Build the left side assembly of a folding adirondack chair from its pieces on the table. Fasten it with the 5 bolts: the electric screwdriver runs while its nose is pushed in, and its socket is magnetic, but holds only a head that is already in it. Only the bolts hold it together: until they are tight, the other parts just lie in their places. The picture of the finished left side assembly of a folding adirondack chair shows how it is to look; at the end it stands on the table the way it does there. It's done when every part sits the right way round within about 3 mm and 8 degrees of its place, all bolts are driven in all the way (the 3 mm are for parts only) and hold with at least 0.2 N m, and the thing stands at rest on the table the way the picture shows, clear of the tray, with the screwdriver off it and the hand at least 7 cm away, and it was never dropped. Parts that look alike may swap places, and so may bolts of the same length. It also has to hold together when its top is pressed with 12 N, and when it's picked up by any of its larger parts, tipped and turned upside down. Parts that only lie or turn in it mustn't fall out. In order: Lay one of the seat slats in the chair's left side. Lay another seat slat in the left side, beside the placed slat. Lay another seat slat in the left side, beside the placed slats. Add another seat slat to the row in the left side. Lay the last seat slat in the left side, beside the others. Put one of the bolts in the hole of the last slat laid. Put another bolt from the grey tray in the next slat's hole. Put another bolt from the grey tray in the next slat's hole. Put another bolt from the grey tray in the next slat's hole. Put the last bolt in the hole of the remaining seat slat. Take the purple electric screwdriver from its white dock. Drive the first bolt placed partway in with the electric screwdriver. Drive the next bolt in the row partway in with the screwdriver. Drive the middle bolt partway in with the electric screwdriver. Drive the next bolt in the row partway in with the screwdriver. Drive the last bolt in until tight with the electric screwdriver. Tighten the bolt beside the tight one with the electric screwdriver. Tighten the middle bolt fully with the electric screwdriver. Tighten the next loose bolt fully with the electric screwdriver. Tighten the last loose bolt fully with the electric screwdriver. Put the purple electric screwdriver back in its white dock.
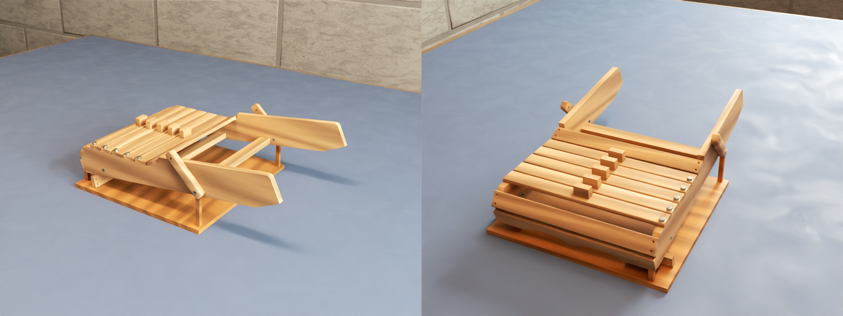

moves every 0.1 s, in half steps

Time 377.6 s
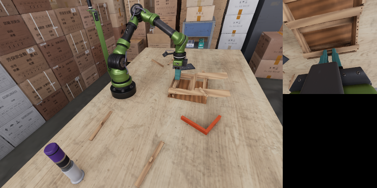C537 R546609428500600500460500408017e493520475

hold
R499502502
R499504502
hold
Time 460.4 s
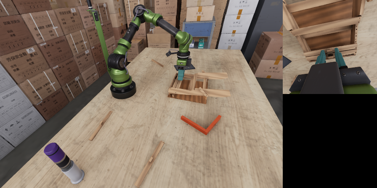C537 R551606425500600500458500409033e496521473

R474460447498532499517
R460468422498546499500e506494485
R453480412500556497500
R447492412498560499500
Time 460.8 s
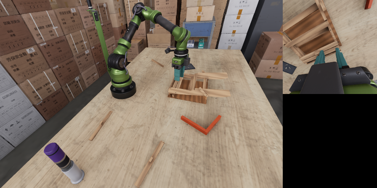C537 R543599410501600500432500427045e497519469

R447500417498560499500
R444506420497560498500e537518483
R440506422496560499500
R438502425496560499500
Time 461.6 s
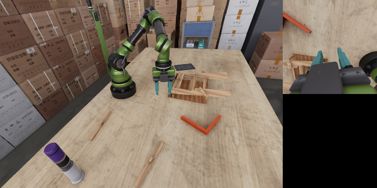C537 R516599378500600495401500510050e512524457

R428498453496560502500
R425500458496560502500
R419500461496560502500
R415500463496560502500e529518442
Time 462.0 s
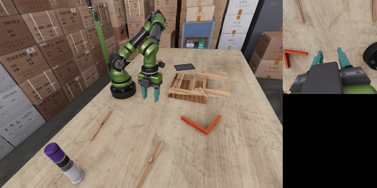C537 R499599369496600494416500554050e519528447

R413500467498560503500
R407498472498560503500
R405498478498560503500
R402502481498560503500e512516419
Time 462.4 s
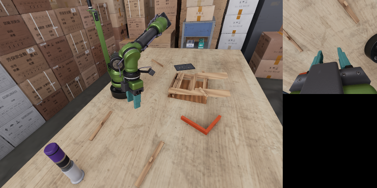C537 R479599363492600495448500586050e523530432

R400502484498560503500
R401500487498560503500
R401506490499558504500
R399516493500558503500e483522394
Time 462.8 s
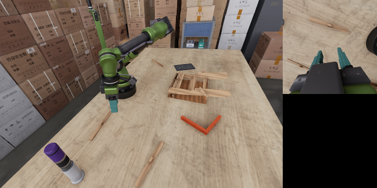C537 R457599360488599499491500600050e522532412

R404536497500556503500
R417558499499548504500
R439570503499536504500
R465572504499522502500
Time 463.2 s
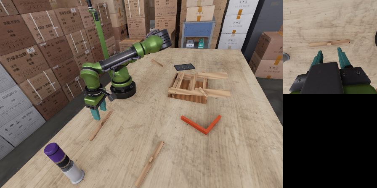C537 R439611360487599504528500596050e516541390

R483564503499510502500
R494548501499504502500
R500532500
R500520500500500500500
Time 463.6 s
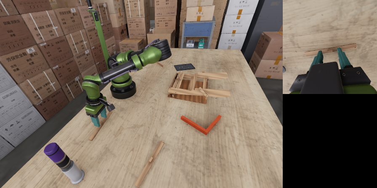C537 R437622360487599504533500594050e516547384

R498514499e500516493
R498510499
hold
hold
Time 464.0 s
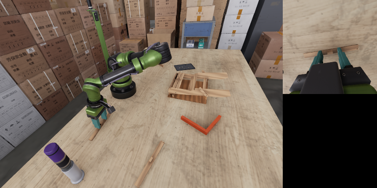C537 R437624360487599505533500594050e516550383

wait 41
R500502500500500500483
hold
R498502499
R498502499
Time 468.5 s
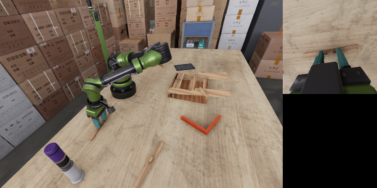C537 R437624360487599505533500594036e516550383

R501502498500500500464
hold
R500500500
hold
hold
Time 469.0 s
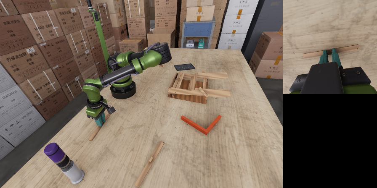C537 R437624360487599505533500594017e516550383

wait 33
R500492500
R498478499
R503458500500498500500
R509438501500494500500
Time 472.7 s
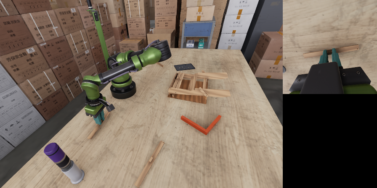C537 R437619360487599504532500595017e516546385

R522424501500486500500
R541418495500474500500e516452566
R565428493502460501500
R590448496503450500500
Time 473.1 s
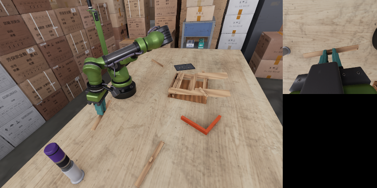C537 R446603359486599501514501599018e519536399

R603470501501442498500
R607488506501438498500e525492609
R606496510500438500500
R602496512500438500500
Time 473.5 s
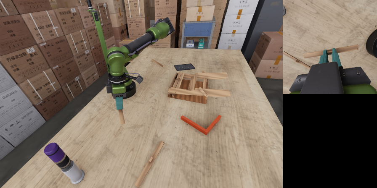C537 R468598360486599495469500595017e525534423

R599498517501438498500
R596502520501438498500
R592502523501438498500e485492575
R590500526501438498500
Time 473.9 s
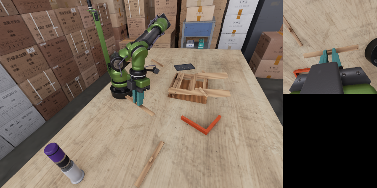C537 R489598364490599490429500570017e523532442

R588500532501438498500
R589498540500438500500
R588500546500438500500
R584502551501438498500e466492557
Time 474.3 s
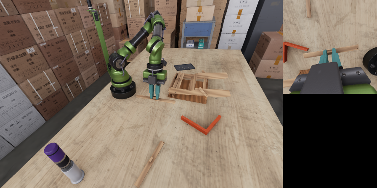C537 R509598372495599487405499530017e516529457

R579504555501438498500
R574504558500438500500
R573502563500438500500
R572500567501438498500
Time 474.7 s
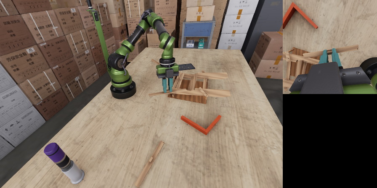C537 R526599385502599486401500483017e508526468

R572498572501440498500e462486529
R570496578502440501500
R567496581502438501500
R563500583500438500500
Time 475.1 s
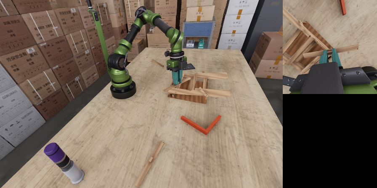C537 R541598402507599489420499440017e499523473

R559506582501442498500e471492516
R550510578501450498500
R539514565500458500500
R530518551500468500500
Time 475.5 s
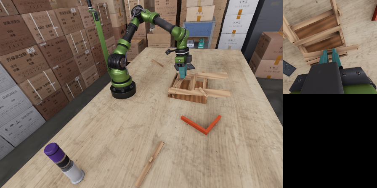C537 R552600418511599493449499414017e494522476

R519520536501480498500
R511520523501488498500
R506518512500492500500
R504516505
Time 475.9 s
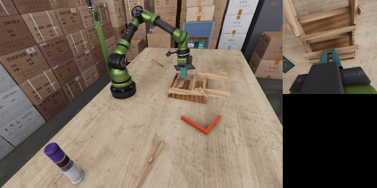C537 R555605424512599494459500409017e494523477

R502512501500498500500
R500510500
R500508500
R500506500
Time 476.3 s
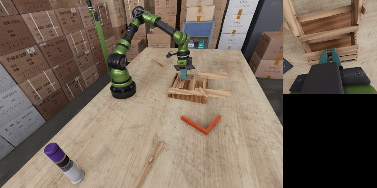C537 R556607424512599494460500408017e495523477

R501504498
hold
R501502498
hold
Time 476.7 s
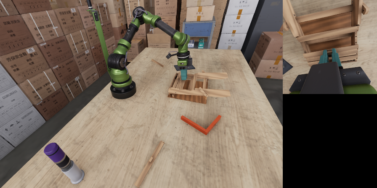C537 R556608424512599494460500408017e495524477

hold
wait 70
R499500502
R499502502
hold
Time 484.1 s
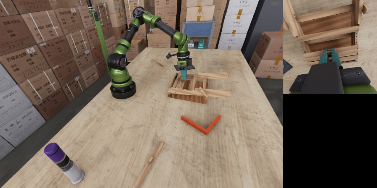C537 R556608424512599494460500408017e495524477

R500504500
hold
R501502498
R501502498
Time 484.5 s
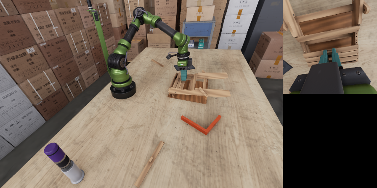C537 R556609424512599494460500408017e496524477

R500504500
R498504499
hold
hold
R500504500
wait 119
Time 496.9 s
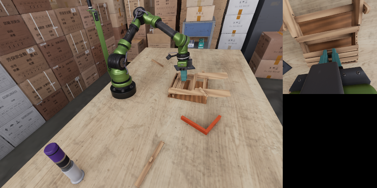C537 R556609424513599494460500408017e496524477

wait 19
R500504500502500501516
Re505506504
R500504500500500500500
hold
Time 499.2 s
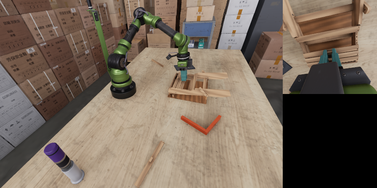C537 R556609424512599495460500408022e496525478

R500502500
hold
R500498500
R500488500
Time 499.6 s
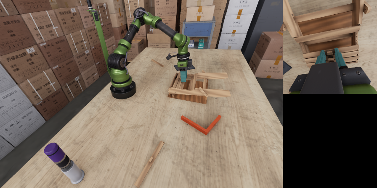C537 R556609424512599495460500408033e496525478

R500474497
R492464480
R479462458500502500517
R465468433500504503500
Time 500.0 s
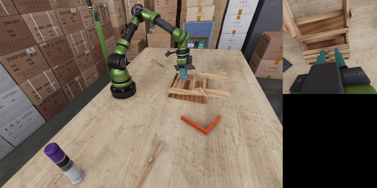C537 R553602417512599495459500409034e494521475

R455478416502504504500
R450488405502504504500e518476449
R452492403500504503500
R450494405500504503500
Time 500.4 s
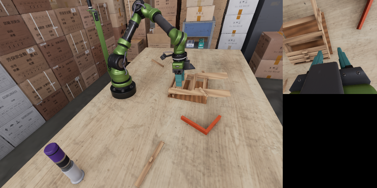C537 R542599397510599496456500410050e497515463

R450496409500504503500
R449498406500504503500e524490436
R448500401499504504500
R451500398499506504500
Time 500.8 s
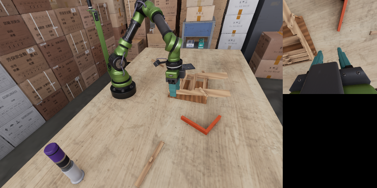C537 R532598379508600496454500411050e502511448

R455502398502504504500
R454500397502504504500
R449498396500506503500e524514416
R448496398500506503500
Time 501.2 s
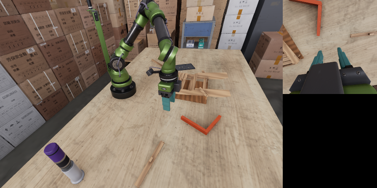C537 R520598353504600498450500413050e507513429

R447496402500504503500
R449500404500504503500
R453504404500504503500e509530415
R455514406500504503500
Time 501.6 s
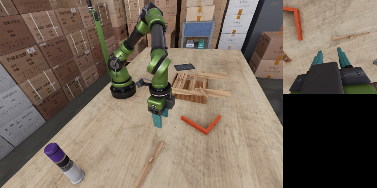C537 R509599332502600499448500415050e509518410

R457524409500504503500
R459540413500504503500
R462556420499504502500
R472570440500504500500e510566438
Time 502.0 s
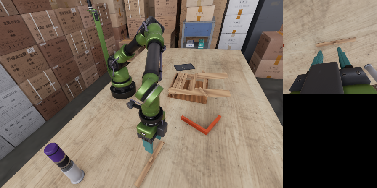C537 R500609315500600500445500416050e508528391

R484576464e527576460
R492566480e528564478
R495546489
R496530495
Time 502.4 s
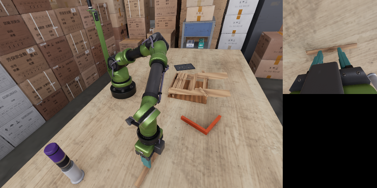C537 R498620311500600501445501417050e512541384

R498522499
R499514502499502502500
R499508502
hold
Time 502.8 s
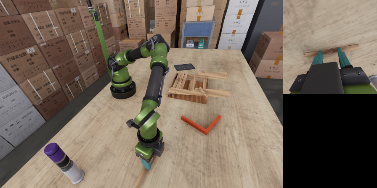C537 R498624311500600500444500417050e513543383

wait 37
R500502500500500500483
R500504497
R500506497500500500460
R500504500500500500460
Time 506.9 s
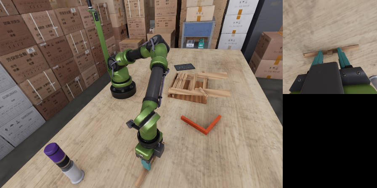C537 R498625310500600500444500417042e512543383

R500502500500500500460
R500500500500500500473
hold
hold
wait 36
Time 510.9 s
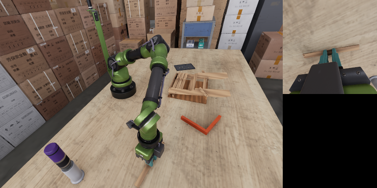C537 R498625310500600500444500417017e512543383

R500496500
R502484501
R503468500500498500500
R505448504500496500500e498478513
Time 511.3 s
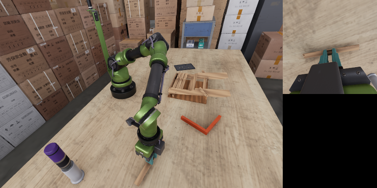C537 R498620310500600500445500417017e512541384

R507432510500494500500
R512418521500484500500
R515414533500472500500
R521426550502458501500
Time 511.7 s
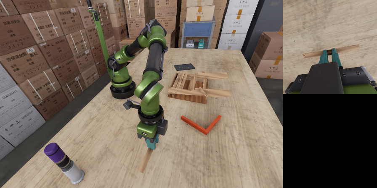C537 R501602316500600499459499409017e510531391

R529446563502448501500e493444561
R533468566502442501500
R535484565502440501500
R539492568501440498500e488462558
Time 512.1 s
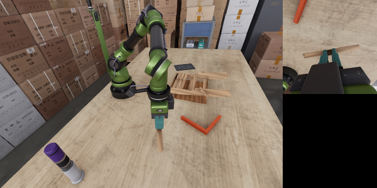C537 R509596330500600500502500400017e508519404

R544494572501440498500
R542496572502440501500
R537498571502440501500
R536500573500440500500
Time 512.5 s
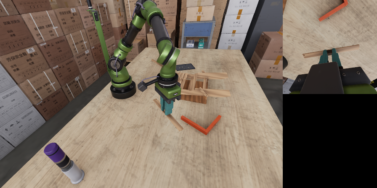C537 R517595346500600500546500411017e504511416

R536498573500440500500
R539498573500440500500e471476540
R540500571500442500500
R541502569502442501500
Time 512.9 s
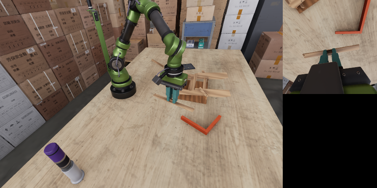C537 R526595362500600499580500440017e497506425

R541502567503440500500
R541502567501440498500
R541500567500442500500
R541500569500442500500
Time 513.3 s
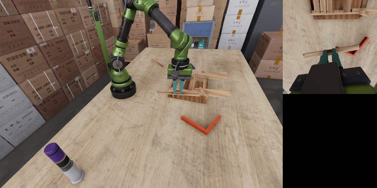C537 R535595377500600500598500482017e491503429

R538502570500440500500e489494519
R537500569500440500500
R537500569503442500500
R537498569503442500500
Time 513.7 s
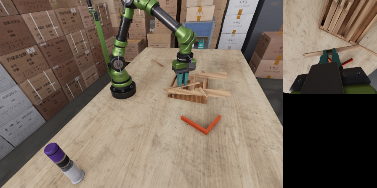C537 R543596392500600501596500527017e489502433

R537500569500440500500
R537500571500440500500
R536502570500442500500e497498493
R533504566500448500500e496498472
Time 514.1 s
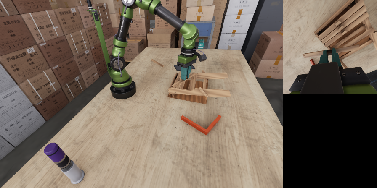C537 R551596407499600500575501566017e488501433

R529506558501452498500e500500463
R527512554501456498500e508504461
R527518552501460498500e514508463
R523524544501466498500e521512471
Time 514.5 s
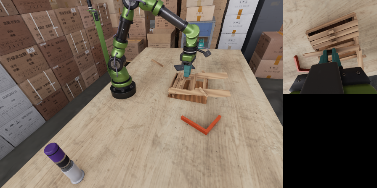C537 R557599418500600500551500586017e490502426

R518530533500474500500
R514528522500484500500
R508524513502492501500
R504520505502496501500
